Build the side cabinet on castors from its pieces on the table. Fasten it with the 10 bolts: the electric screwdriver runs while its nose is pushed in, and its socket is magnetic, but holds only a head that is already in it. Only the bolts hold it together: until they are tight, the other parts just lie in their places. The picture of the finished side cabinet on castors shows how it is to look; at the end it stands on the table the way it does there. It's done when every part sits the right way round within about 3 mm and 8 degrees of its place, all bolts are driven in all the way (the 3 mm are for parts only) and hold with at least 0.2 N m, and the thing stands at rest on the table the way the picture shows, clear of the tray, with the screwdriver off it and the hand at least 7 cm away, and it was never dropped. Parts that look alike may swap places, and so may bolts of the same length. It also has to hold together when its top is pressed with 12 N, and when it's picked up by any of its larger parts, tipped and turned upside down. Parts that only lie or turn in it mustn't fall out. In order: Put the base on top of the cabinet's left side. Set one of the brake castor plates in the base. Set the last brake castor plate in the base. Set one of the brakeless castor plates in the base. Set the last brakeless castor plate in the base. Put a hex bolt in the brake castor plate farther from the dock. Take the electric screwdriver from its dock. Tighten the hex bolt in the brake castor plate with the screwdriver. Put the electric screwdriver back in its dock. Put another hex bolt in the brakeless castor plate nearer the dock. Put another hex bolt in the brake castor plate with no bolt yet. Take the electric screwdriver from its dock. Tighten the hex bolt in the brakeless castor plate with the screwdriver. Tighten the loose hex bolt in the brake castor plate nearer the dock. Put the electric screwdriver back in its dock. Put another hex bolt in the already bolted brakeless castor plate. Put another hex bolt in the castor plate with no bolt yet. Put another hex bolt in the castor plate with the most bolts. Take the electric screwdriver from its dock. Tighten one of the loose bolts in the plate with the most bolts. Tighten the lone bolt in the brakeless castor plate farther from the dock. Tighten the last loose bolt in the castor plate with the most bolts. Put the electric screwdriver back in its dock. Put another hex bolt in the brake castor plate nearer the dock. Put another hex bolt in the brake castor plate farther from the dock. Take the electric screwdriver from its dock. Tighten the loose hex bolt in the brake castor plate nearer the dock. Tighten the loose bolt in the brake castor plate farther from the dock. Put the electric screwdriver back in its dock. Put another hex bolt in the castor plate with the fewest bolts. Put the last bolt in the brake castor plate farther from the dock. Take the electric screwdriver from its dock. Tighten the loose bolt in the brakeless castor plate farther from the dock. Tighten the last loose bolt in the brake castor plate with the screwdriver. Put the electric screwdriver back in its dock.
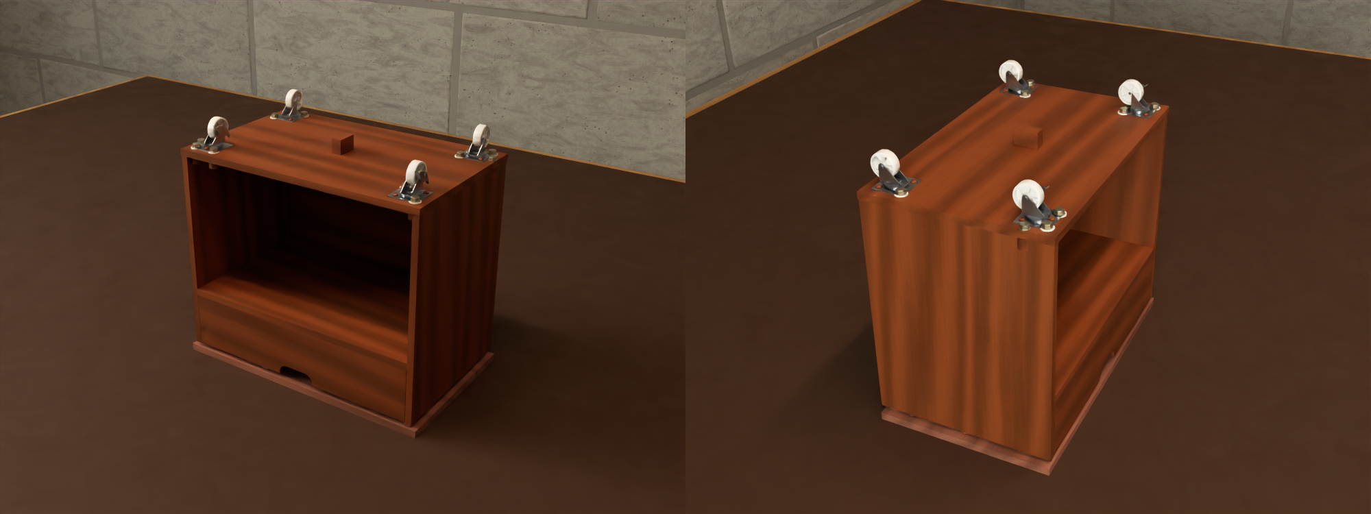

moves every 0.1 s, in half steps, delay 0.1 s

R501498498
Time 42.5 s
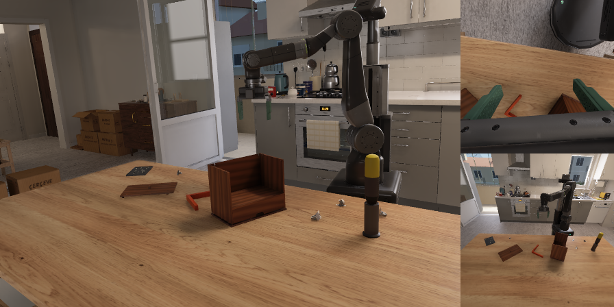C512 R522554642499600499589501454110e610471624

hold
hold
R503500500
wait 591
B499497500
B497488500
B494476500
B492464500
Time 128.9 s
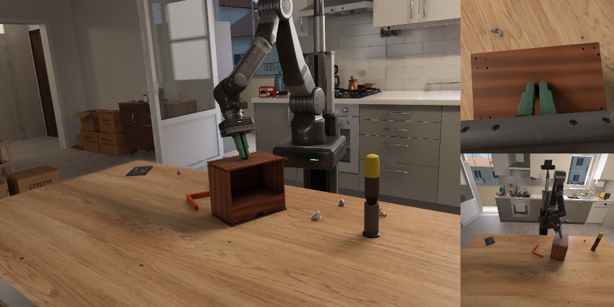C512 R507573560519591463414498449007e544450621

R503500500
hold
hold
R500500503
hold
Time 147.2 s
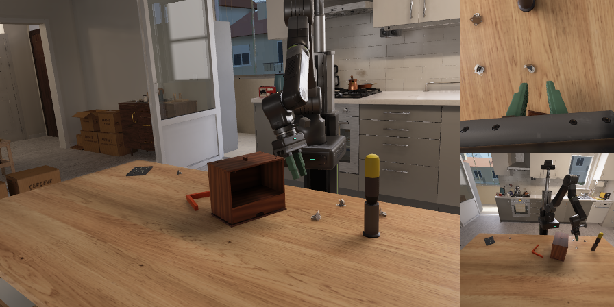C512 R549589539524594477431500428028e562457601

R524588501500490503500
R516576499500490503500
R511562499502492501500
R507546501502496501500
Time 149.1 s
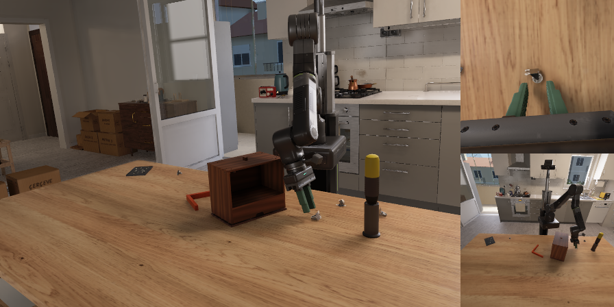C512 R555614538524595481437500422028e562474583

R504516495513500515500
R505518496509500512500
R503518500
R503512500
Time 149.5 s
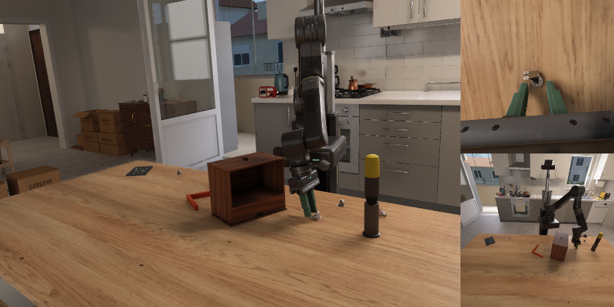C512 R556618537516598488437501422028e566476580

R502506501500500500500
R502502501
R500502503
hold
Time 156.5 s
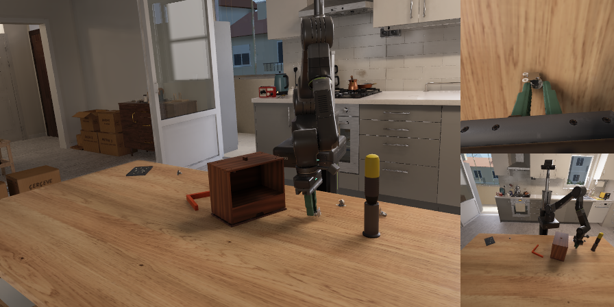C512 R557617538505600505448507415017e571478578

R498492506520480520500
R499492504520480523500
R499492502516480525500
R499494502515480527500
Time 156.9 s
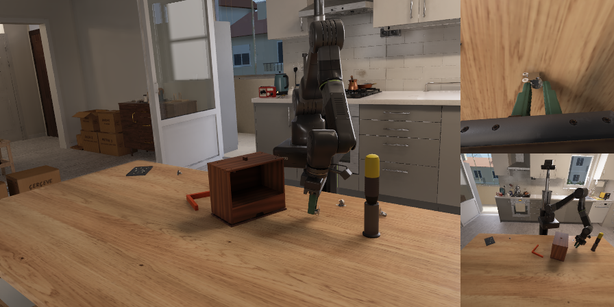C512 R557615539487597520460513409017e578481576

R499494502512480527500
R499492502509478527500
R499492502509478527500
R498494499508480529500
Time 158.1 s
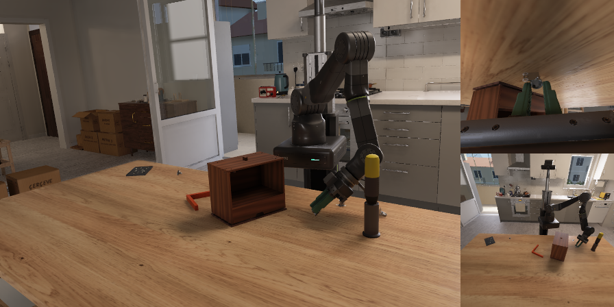C512 R557613536426567506500509400017e600491572

R500498497493484512500
R500502500495490509500
R500504500498494506500
R500506500498496503500
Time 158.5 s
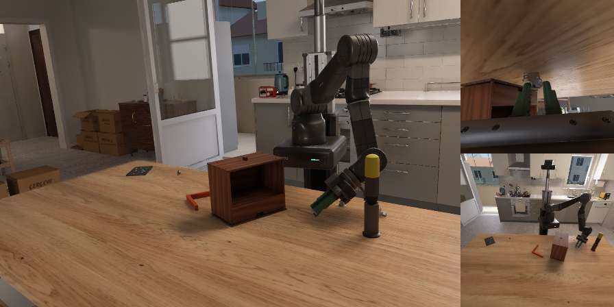C512 R557614535420560496509506401017e602493571

R499504502
R498506503
R499504502
R499502502
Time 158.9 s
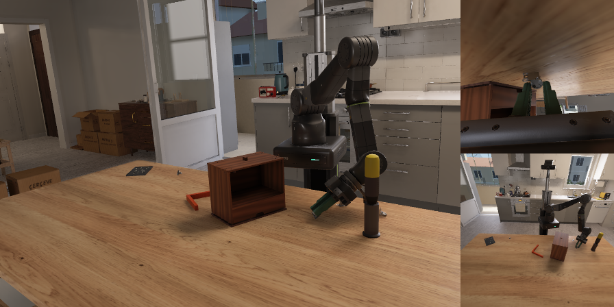C512 R557615535419559494511505401017e602495570

R500500503
hold
hold
hold
R499498502500500500515
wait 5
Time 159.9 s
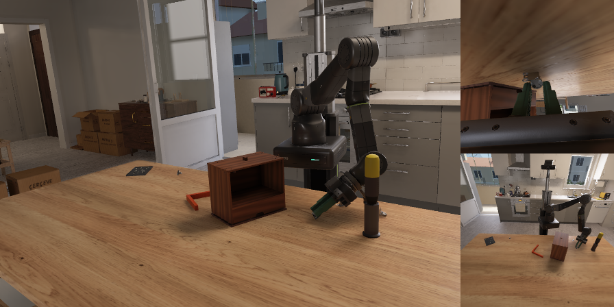C512 R557615535419559494511505401017e602496570

hold
hold
R500498503
R505494504
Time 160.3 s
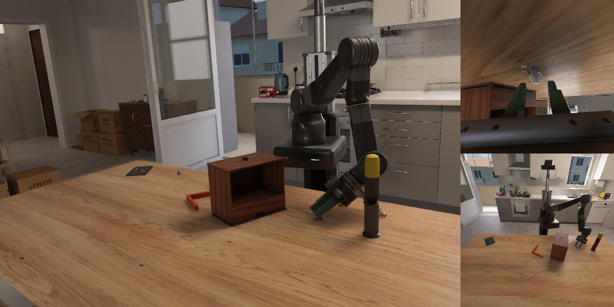C512 R557615535419559494511505401032e602496570

R508490503
R513486503
R516484502
R513482503
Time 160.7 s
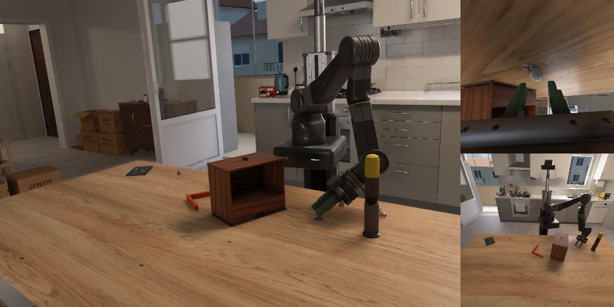C512 R559614535419559494511505401032e603494571

R509484502
R506488502
R503490502
hold
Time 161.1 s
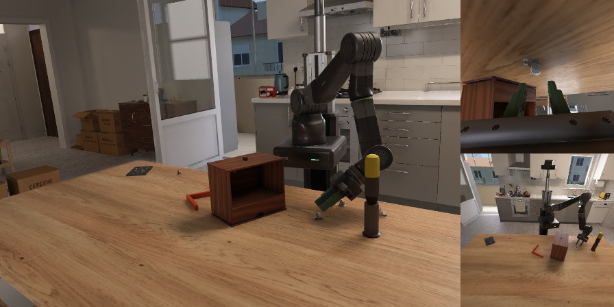C512 R561611535419559494511505401032e605492573

R500496503
hold
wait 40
R499498502500500500482
R497486500501500498500
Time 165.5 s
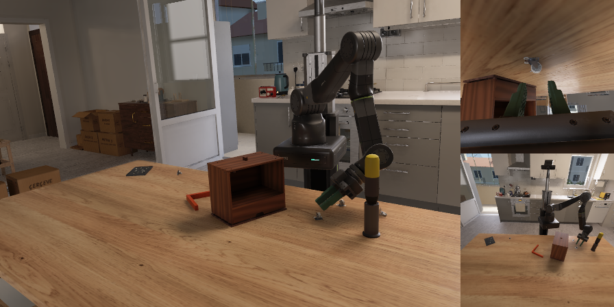C512 R561610536419559494511505401032e605491573

R497474500504500498500
R498478503512498494500
R499490504523494490500
R499496504531492486500
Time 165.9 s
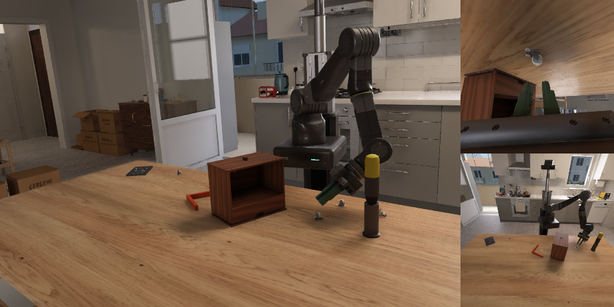C512 R561606535422562497512512401014e604488575

R499498504532492485500
R499498504531490483500
R499498504530488480500
R500496503527486478500
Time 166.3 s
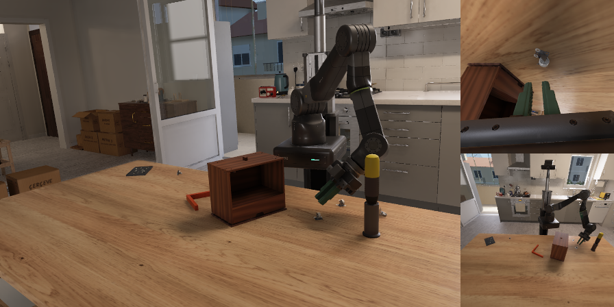C512 R561606536429570508523533408014e602486576

R500496503524486478500
R499498504524484478500
R500500503523482477500
R502498501521482476500
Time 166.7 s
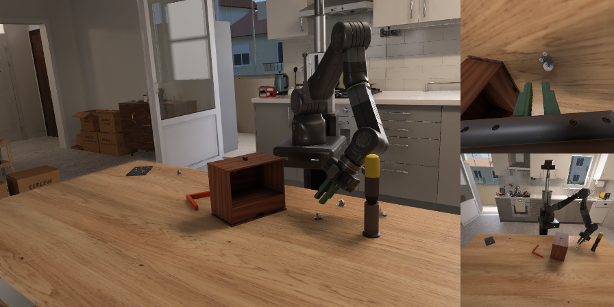C512 R561606536441579514540544420014e598483577

R500498503520480475500
R499500502517478475500
R500500500515478474500
R500498500512478474500
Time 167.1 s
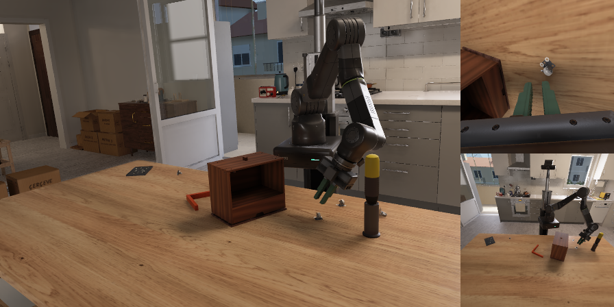C512 R561606536454587517560545434014e594480578

R500498500510476475500
R500500500508474473500
R500500500505474474500
R500500500504472475500
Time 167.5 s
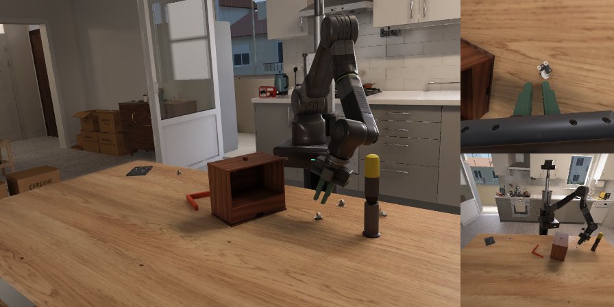C512 R561606535468593516579535450014e589478579

R500500500501472476500
R500502497498472476500
R500502497497472478500
R501502498496470479500
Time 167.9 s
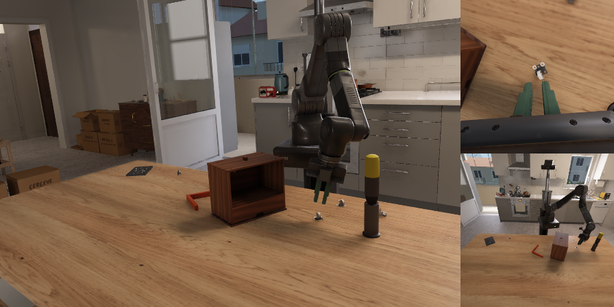C512 R561606534483598511593520469014e585475580

R501502498493470479500
R500500497491472483500
R500500497491474485500
R500502500491478488500
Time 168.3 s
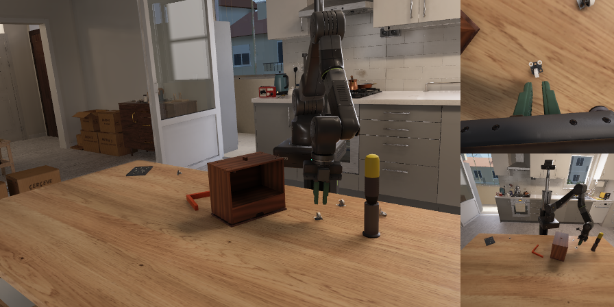C512 R561607533495600503599506490014e581473582

R500504500493484489500
R498508499496492495500
R497514498
R497512500
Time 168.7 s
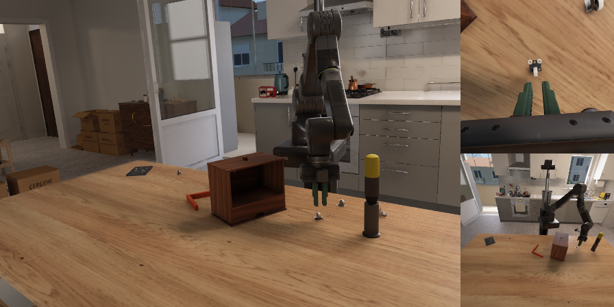C512 R561609533500600499600500500014e578473582

hold
hold
hold
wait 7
R499508507500498500500
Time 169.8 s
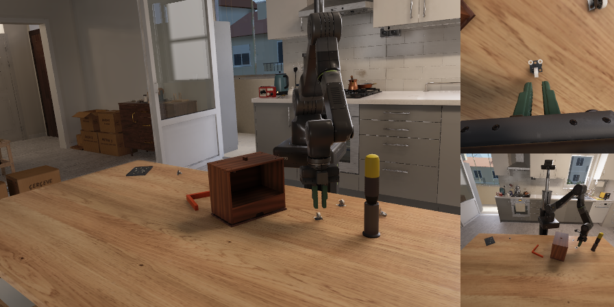C512 R561610533500600499600500500014e578474581

R499520514
R499524514
R500520510
R499514504
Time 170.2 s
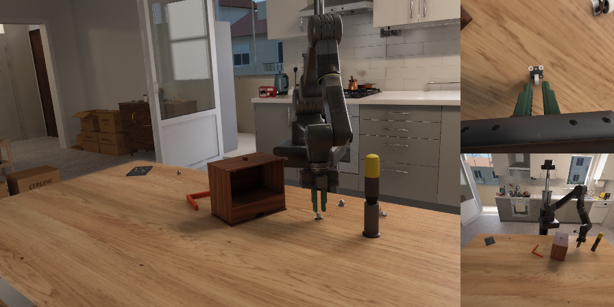C512 R560614535500600499600500501014e578476579

R500508503
R500504503
R500502503
hold
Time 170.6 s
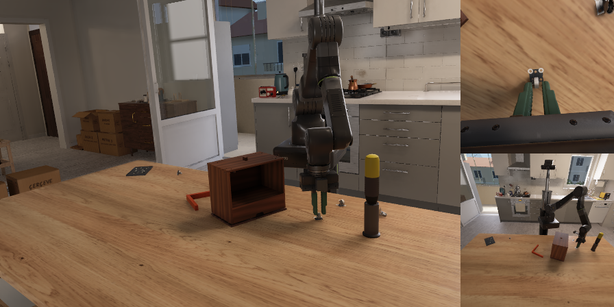C512 R561616535500600499600500501014e578478578

R499500502500500500496
hold
hold
hold
R499498502500500500497
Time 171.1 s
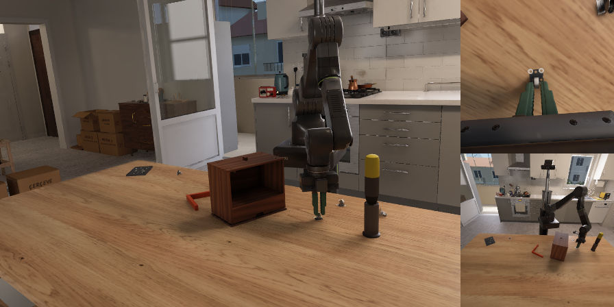C512 R560616535500600499600500501010e578478578

hold
R500498503500500500497
hold
hold
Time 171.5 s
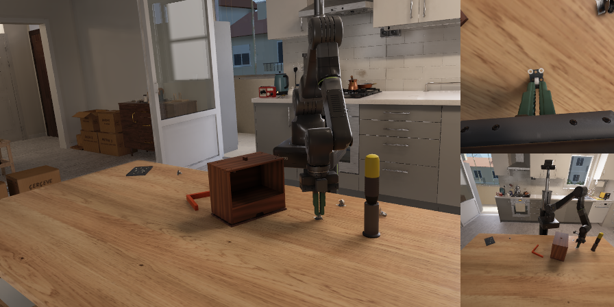C512 R561616535500600499600500501005e578478578

R499498502500500500505
hold
hold
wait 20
R499494502
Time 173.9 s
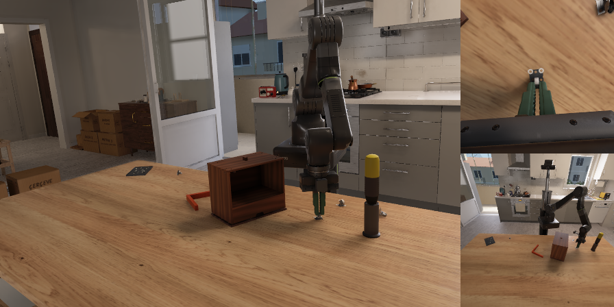C512 R560616535500600499600500501005e578478578

R497478500500504500500
R493464499500508500500
R488458499500520500500
R484460495500530500500
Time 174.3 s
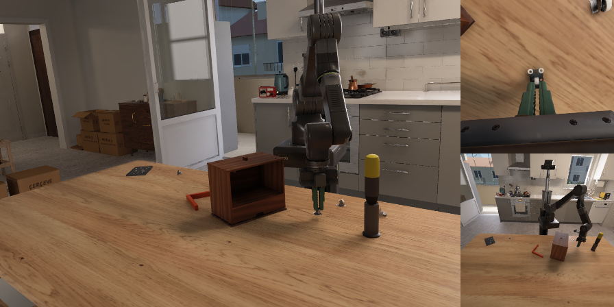C512 R559611534500600500600500496005e577475580

R481462492500534500500
R478462493500536500500
R473462492499536502500
R469464491499536502500
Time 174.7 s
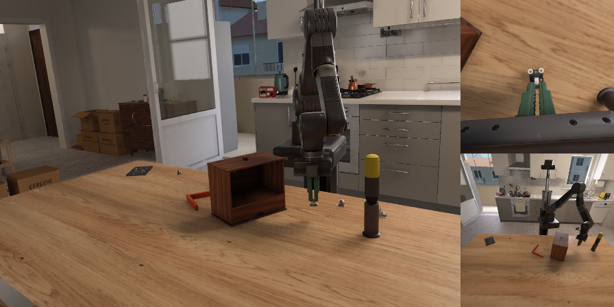C512 R555603532500600500595500469005e575471584

R468466493500538500500
R468466493500538500500
R465466493499536502500
R465468493499536502500
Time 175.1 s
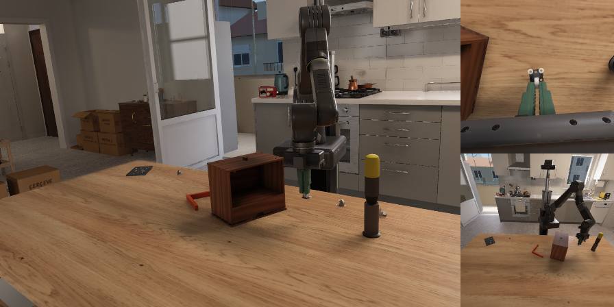C512 R548596530499600500583500444005e571468587

R465470496500536500500
R465470496500536500500
R462470496499536502500
R461470498499538502500
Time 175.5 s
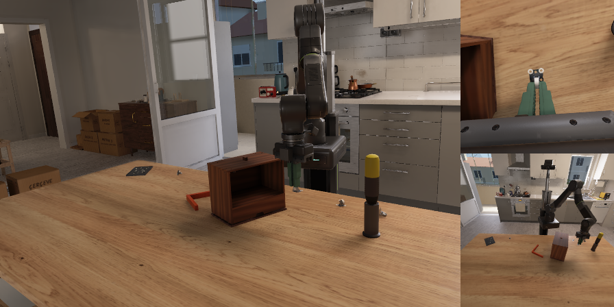C512 R540589529499600499564500423005e568466589

R463472499498538499500
R463472499498536499500
R463472499500536500500
R462474501499536502500
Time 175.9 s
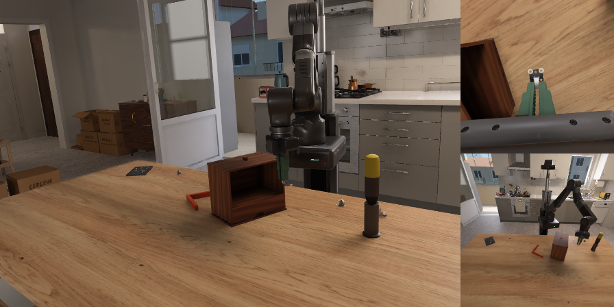C512 R532583528499600499540499408005e564465591

R460474502499536502500
R461474505500536500500
R461476505500536500500
R461476505499538502500
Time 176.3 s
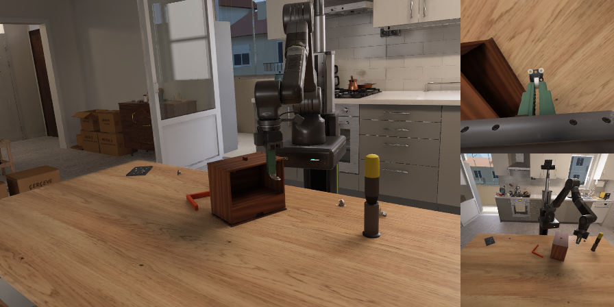C512 R524578528499600499513499401005e560464593

R463474509500538500500
R461474511500536500500
R460476512499536502500
R462478513499536502500
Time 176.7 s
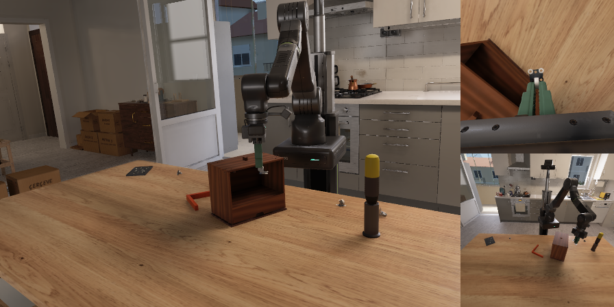C512 R515572529499600499484499401005e556463595

R462478516500536500500
R462478516500536500500
R462478519499538502500
R466478521499536502500
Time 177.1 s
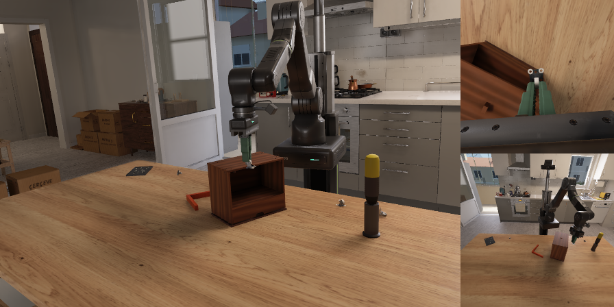C512 R506568532498600499457498410005e552462598

R464478523500536500500
R463480525500536500500
R464484527500536500500
R470486530500536500500
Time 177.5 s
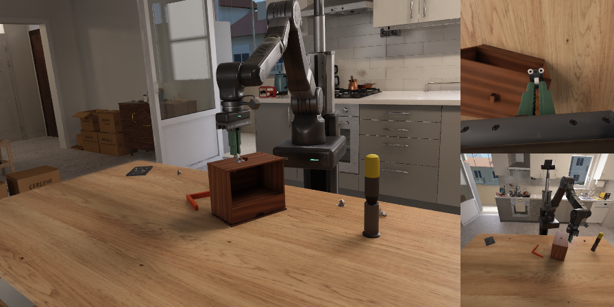C512 R498564537498600499434498425005e549461601

R472490529499534502500
R476496527499530502500
R483506522500524500500
R489516514500516500500
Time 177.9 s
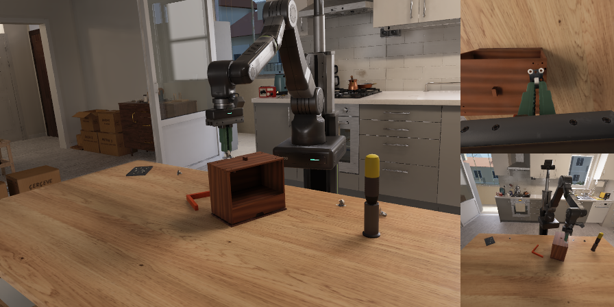C512 R492562543498600499417498444005e546459605

R497520508
R500516503
R502508501
hold
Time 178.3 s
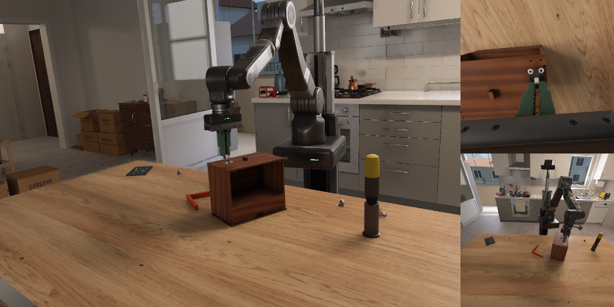C512 R491566544498600499415498448005e545460604

hold
hold
hold
R502498501500502500500
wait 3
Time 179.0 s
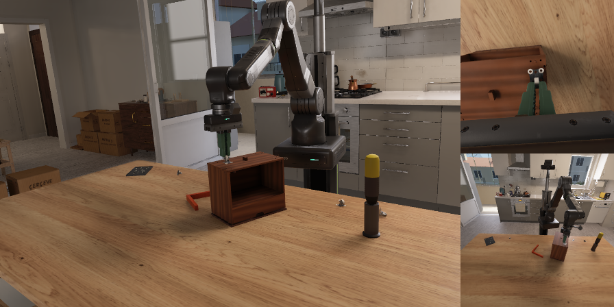C512 R491567544498600499414498449005e545460604

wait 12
R501502498
R506506492
R510508487
R507510488
R505510494
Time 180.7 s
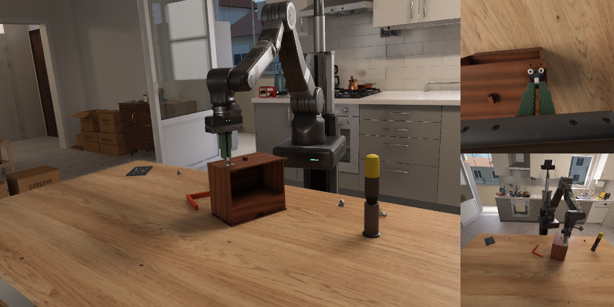C512 R492568542498600499414498449005e545461603

R504506498
R502502501
R500502503
hold
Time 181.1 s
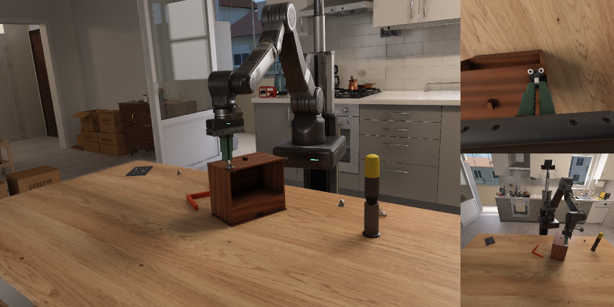C512 R493570541498600499414498449005e545462601

R502500501
hold
hold
R502500501
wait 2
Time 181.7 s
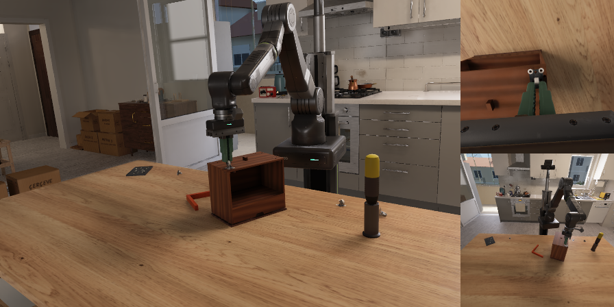C512 R493570541498600499414498449005e545463601

R500498503
R499498502
R500498500
R503500500
R503500502
